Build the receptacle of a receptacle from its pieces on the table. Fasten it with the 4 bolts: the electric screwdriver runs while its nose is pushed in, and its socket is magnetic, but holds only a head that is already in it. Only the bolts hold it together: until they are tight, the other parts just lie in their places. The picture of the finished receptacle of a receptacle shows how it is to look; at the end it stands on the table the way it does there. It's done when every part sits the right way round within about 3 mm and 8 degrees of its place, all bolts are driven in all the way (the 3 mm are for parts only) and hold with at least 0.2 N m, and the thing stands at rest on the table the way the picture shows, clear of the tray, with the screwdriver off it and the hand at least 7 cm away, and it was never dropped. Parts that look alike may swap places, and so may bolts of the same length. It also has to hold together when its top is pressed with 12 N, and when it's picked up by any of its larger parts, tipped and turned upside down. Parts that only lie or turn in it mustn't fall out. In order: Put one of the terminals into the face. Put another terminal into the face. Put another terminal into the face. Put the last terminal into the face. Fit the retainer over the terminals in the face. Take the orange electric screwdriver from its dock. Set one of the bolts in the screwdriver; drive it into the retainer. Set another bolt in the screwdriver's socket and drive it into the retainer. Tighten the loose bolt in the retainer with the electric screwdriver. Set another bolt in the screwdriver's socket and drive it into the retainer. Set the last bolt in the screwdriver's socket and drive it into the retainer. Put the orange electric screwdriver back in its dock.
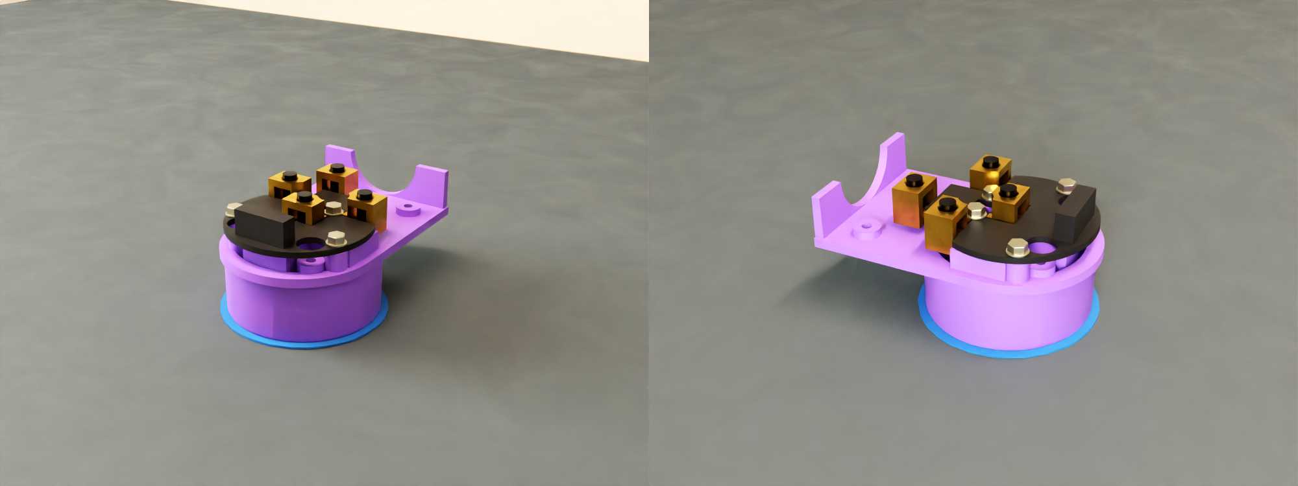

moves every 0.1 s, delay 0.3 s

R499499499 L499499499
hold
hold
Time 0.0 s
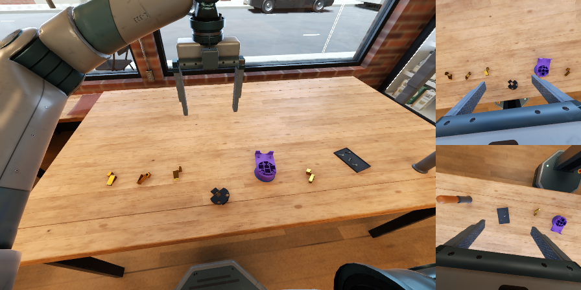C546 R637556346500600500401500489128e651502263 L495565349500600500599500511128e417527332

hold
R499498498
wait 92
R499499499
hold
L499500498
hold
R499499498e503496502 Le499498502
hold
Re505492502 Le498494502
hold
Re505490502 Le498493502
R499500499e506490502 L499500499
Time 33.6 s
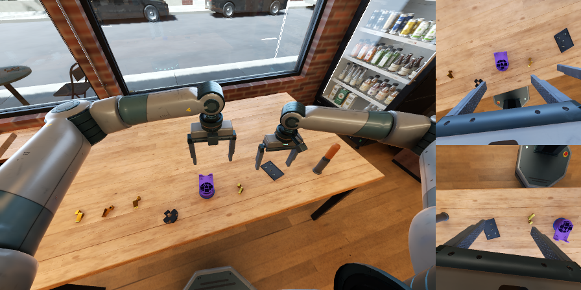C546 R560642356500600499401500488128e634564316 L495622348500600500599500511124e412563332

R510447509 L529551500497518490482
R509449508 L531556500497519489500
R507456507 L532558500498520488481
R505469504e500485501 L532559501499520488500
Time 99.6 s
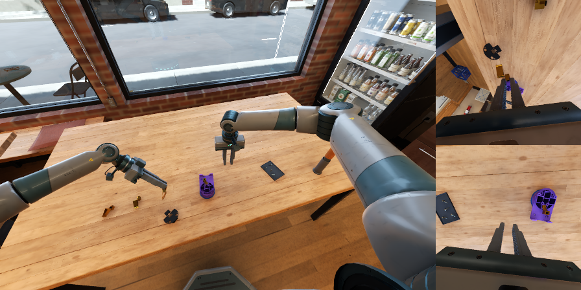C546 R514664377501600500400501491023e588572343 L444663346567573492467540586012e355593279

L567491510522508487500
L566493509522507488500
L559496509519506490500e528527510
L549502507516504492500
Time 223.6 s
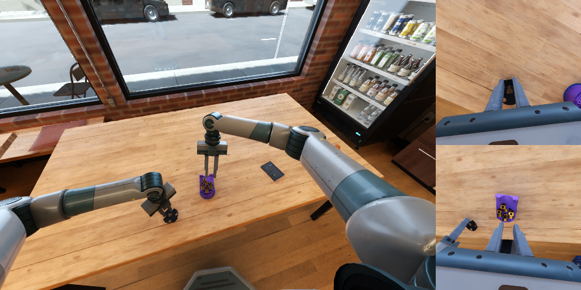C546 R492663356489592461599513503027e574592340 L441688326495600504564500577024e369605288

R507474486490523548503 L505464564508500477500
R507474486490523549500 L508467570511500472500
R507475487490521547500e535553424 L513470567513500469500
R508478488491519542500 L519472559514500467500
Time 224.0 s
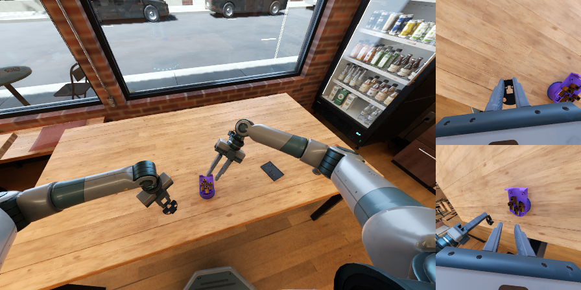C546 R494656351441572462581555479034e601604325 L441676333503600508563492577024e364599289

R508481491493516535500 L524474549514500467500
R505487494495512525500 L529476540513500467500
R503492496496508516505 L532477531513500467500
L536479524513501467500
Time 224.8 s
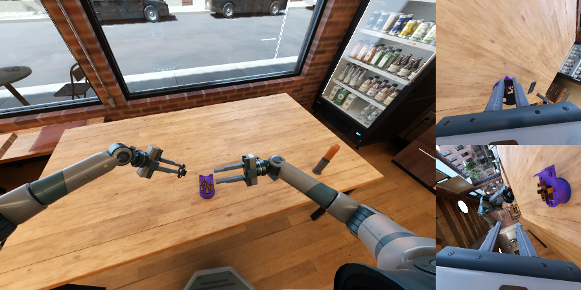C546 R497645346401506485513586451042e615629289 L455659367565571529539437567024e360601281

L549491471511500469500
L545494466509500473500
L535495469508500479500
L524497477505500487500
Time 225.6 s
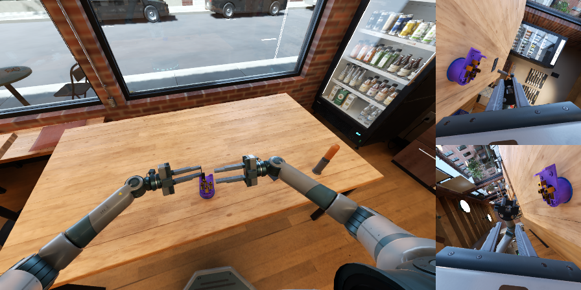C546 R497645346401504485511586451039e615629289 L482652358592512537491414550024e378634259

hold
hold
hold
hold
hold
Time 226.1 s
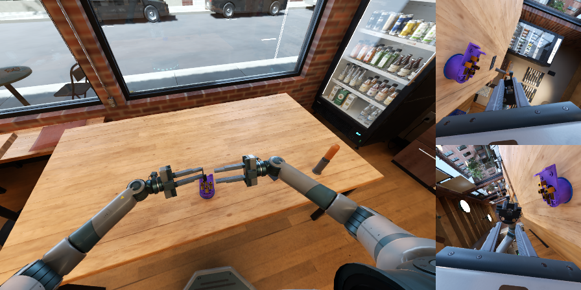C546 R497645346401504485511586451039e615629289 L483652356592509537489414549024e380635257

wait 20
R498499498
R493499498
R487499497
R480499496501500501500
R477499495e486506504 L500499499500500499500
R477499495
R480499496
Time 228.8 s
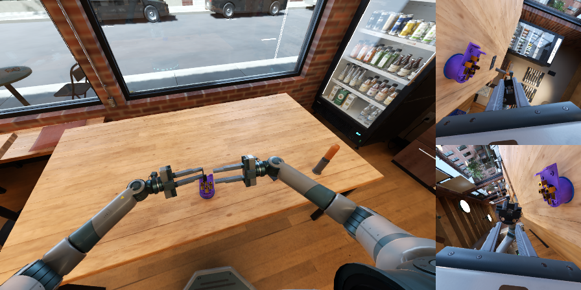C546 R496645345401504485511586451039e614630289 L483652356592509537489414549024e379635257

R486499496
R492500497
R496500498
hold
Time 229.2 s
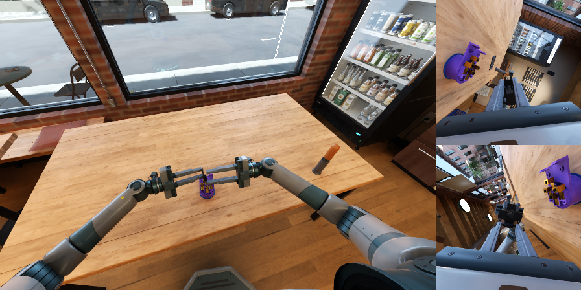C546 R488645344401503485511587452039e609632290 L483653356592509537488414549024e380636257

hold
R500499499500500500462
hold
hold
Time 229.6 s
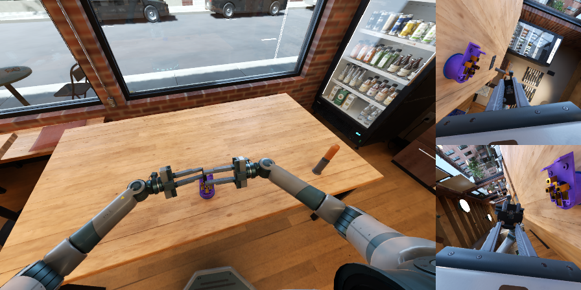C546 R486645344401504485511587452039e608633290 L483653356592508537488414549024e380636257

hold
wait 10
L500499499500500500514
L500499499500500500511
hold
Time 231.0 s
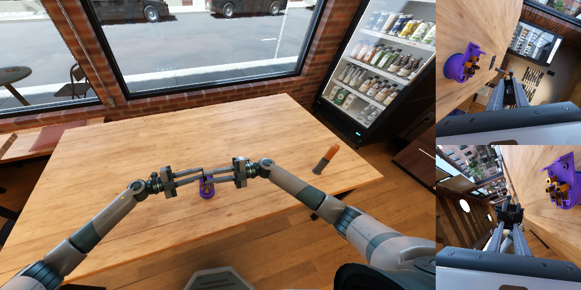C546 R486645344401504485511587452026e608633290 L483653356592508537488414549024e380636257

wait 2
L499499499
L497499498
L487498494
L476497489
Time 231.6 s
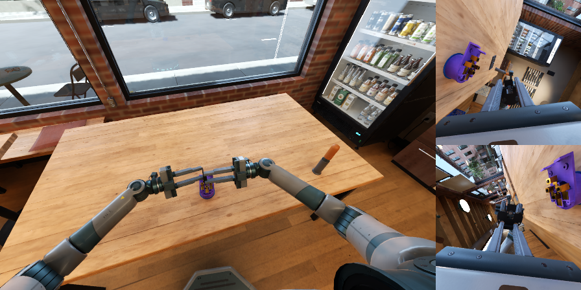C546 R486645344401504485511587452026e608633290 L483653356592508537488414549035e380636257

L466496485
L461495483
L467495485
L475495489
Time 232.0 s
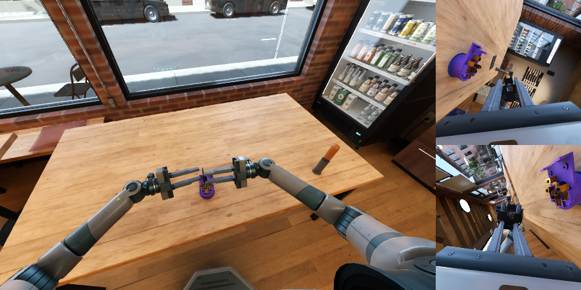C546 R486645344401504485511587452026e608633290 L478652354592509537488414549035e378635255

L486497494
hold
hold
L500499499
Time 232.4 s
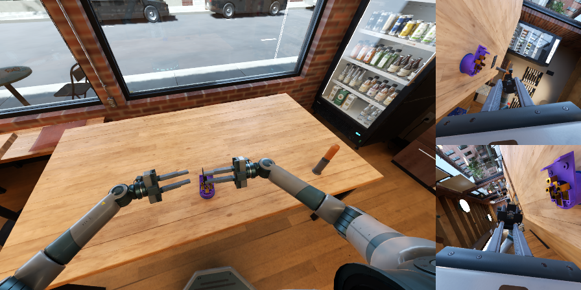C546 R486645344401504485511587452026e608633290 L468651350592509537488414549035e372632248

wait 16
R500500499501500498500 L499500501
R500503499503500494500 L498501507
R500507499506499487500e514480517 L495504516
R500513498511498476500 L492508527
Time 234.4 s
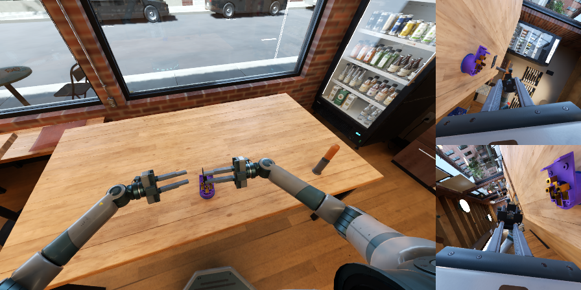C546 R486645344401504485511587452026e608633290 L467651350592508537488414549035e372632247

R501519499516497467500 L488512538e514502533
R501523499519495459500 L485515546
R503526500521493455500 L485514548
R503527501521491452500 L487511541
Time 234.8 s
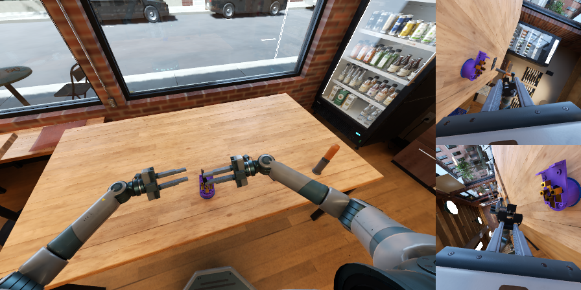C546 R486648344404521484526587458026e612628295 L465653356593508537488414549035e373633251

R504528503520490450500 L491508530
R504528503519489450500 L495504517
R504527504517488450500
R504527503515487453500
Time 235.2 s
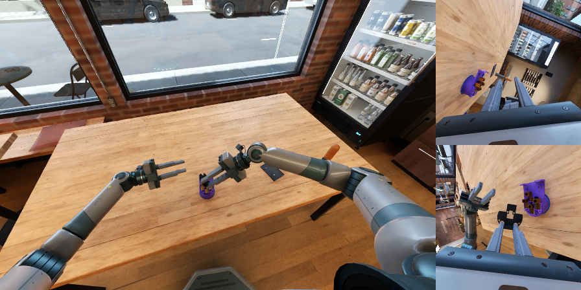C546 R486657343427567487569570480026e613610312 L461657370593508537488414549035e379633263

R503526502512488458500
R502525501509490467500
R501524500506493477500
R501521499
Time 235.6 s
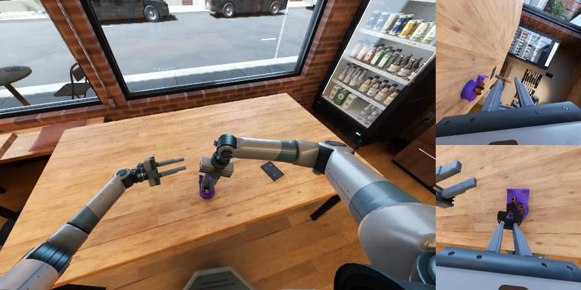C546 R487667344474596495597526501026e592599332 L460658373593508537488414549035e382633267

R501517499
R502510499500500498500
R501505499
hold
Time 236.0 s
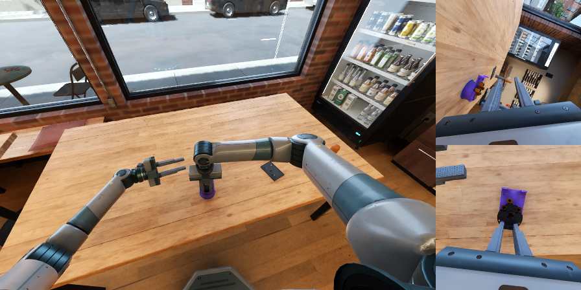C546 R488674345500600500600500509026e573597338 L460658373593508537488414549035e382633267

hold
hold
hold
hold
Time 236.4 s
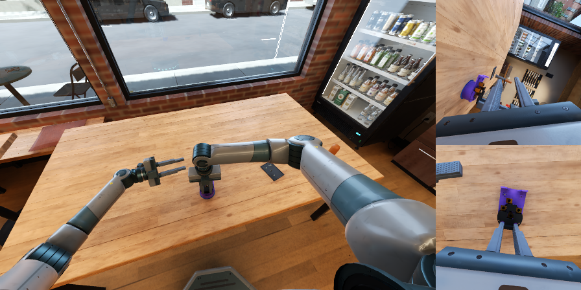C546 R488676345501600500600499509026e571598337 L460658373593508537488414549035e382633267

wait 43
R501500499
R501502499499500501500
hold
R501502499
R501501499500499500500
R501501499
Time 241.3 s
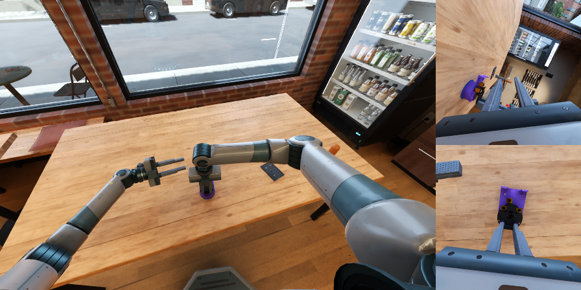C546 R488677345500600499600500509026e571598337 L460658373593508537488414549035e382633267

R501501499
hold
R501501499
R501499499
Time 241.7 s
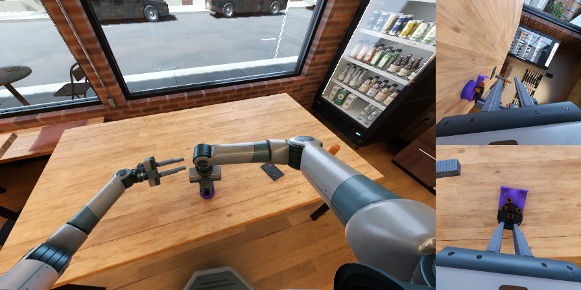C546 R488678345500600499600500510026e571599337 L460658373593508537488414549035e382633267

hold
hold
hold
hold
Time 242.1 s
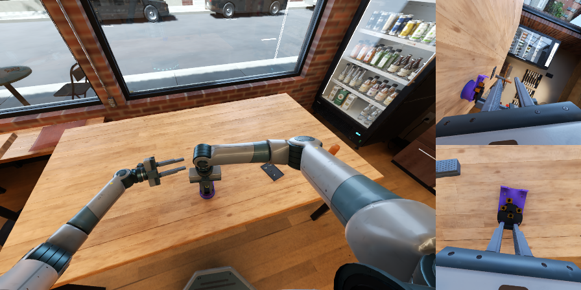C546 R488678345500600499599500510026e571599337 L460658373593508537488414549035e382633267

hold
hold
hold
R500499499
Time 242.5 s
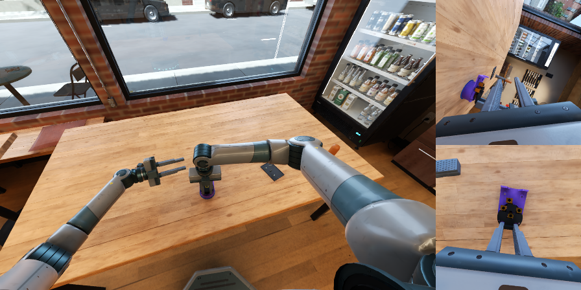C546 R488678344500600499599500510026e571599337 L460658373593508537488414549035e382633267

R499500500
hold
R499501500
R499501499
R499500499
R500500499
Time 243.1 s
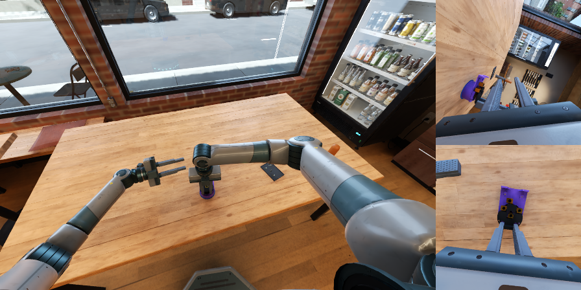C546 R487678345500600499600500510026e571599337 L460658373593508537488414549035e382633267

R501500499
R503500499
hold
R504500499
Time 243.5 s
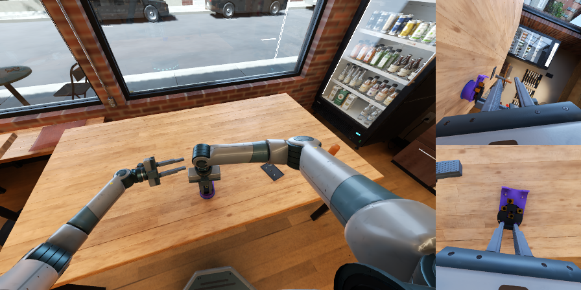C546 R487678345501600499600500510026e571599337 L460658373593508537488414549035e382633267

R504500499
hold
hold
R501501499
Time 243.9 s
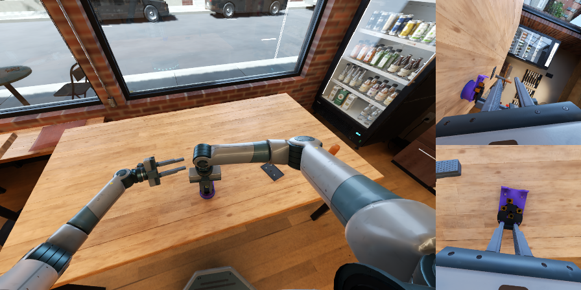C546 R488678345500600499599500510026e571599337 L460658373593508537488414549035e382633267

R500500499
hold
R499500499
hold
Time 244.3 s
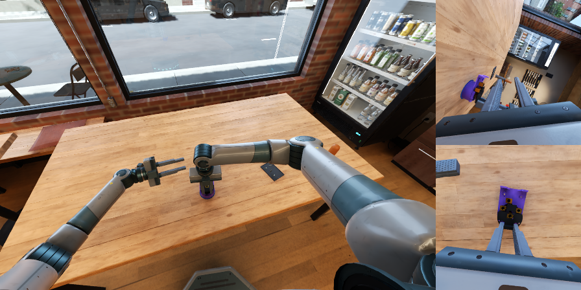C546 R488678345500600499599500510026e572599337 L460658373593508537488414549035e382633267

hold
hold
hold
hold
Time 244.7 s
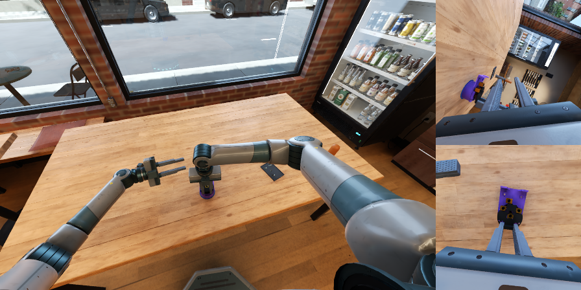C546 R488678345501600499600500510026e571599337 L460658373593508537488414549035e382633267

hold
Re500505497
hold
R501500499
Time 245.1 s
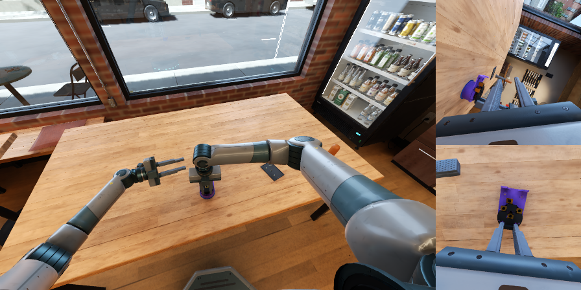C546 R488678345500600499599500510026e571599337 L460658373593508537488414549035e382633267

R502501500
R503501500
R503501500
R503501499
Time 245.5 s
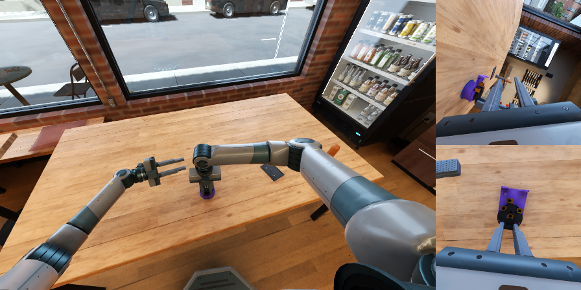C546 R487678345500600499599500510026e571600336 L460659373593508537488414549035e382633267

R502501499
R501501499
R500501499
R499501499
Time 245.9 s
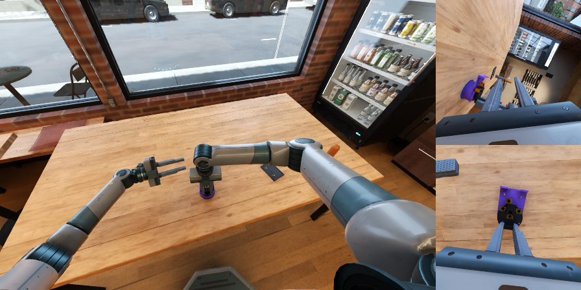C546 R488679345500600499599500510026e572601336 L460659373593508537488414549035e382633267

R498501499
R498499499
R498499499
hold
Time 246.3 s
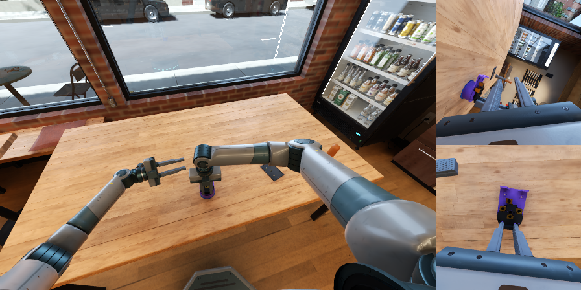C546 R488679345500600499599500510026e571601336 L460659373593508537488414549035e382633267

R499500499
R500501499
R501501499
R502501499
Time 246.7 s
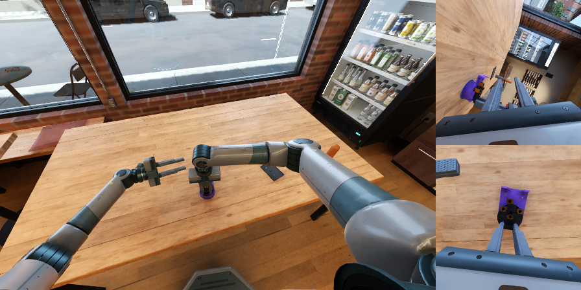C546 R487679345501600499600499510026e570601336 L460658373593508537488414549035e382633267

hold
hold
hold
hold
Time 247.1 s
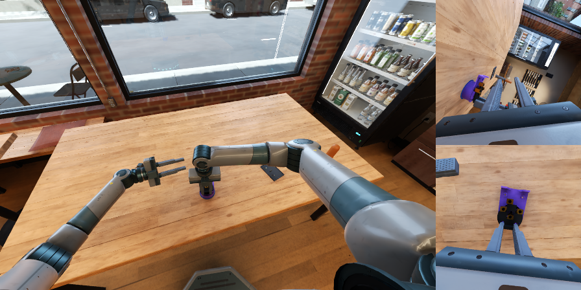C546 R487680345500600499600500510026e571601336 L460659373593508537488414549035e382633267

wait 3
Re500504498
hold
hold
R501500500
hold
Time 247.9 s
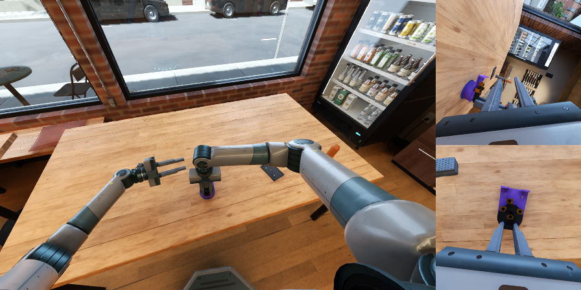C546 R487680345500600499599500510026e571601336 L460659373593508537488414549035e382633267

R501501500
R501501499
R501501499
R501501498
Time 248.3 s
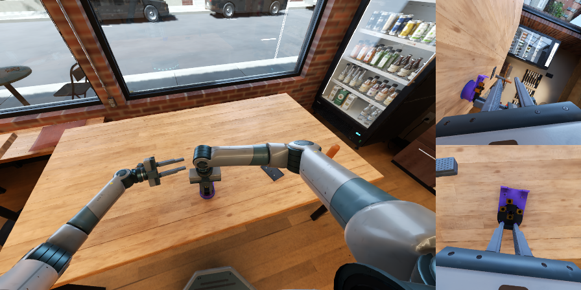C546 R488680345500600499599500510026e571602335 L460658373593508537488414549035e382633267

R501501498
R501501498
hold
hold
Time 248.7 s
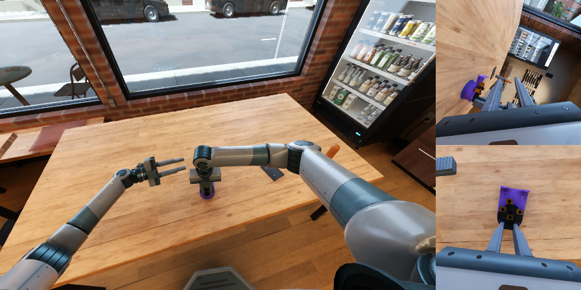C546 R488681345500600499599500510026e571602335 L460658373593508537488414549035e382633267

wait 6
R501501499500500500515
R501500499500500500507
hold
R501498499
R501496499
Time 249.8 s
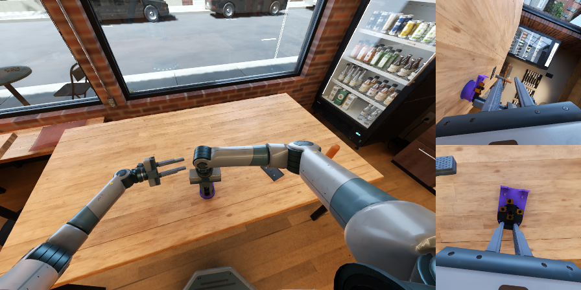C546 R488681345500600499599500510034e571603335 L460658373593508537488414549035e382633267

R501491499
R501485499
R501475498
R501467498
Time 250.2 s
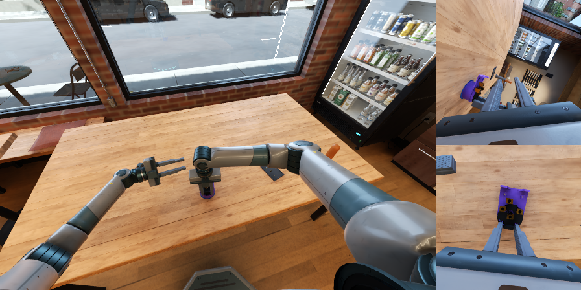C546 R488681345501600499599500510033e571603335 L460658373593508537488414549035e382633267

R501464498
R502467499
R502477499
hold
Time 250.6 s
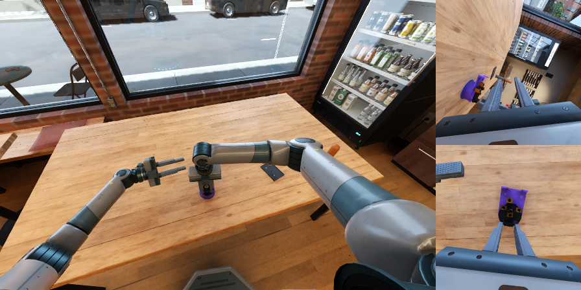C546 R488674344500600499599500510033e572600337 L460658373593508537488414549035e382633267

hold
hold
hold
hold
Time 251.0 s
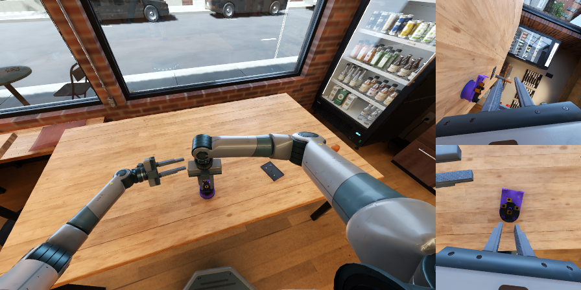C546 R488666344500600499599500510033e572596339 L460658373593508537488414549035e382633267

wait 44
L501495499
L501489499
L501483499
L501479499
L501481499
